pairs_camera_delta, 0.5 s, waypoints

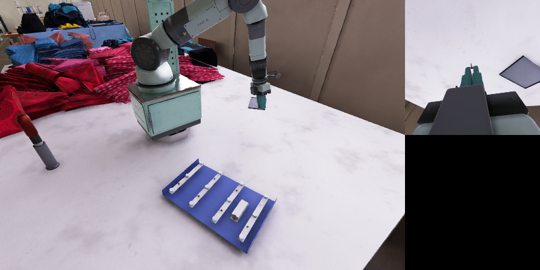R 298 -145 1002, 23 82 52, -37 -42 83, 6. Camera 553, -3 -82 -58

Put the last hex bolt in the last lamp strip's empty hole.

position x=-60 y=+51 z=-86 rotation rx=-0.5 ry=-24.0 rz=-23.0 grip=-3
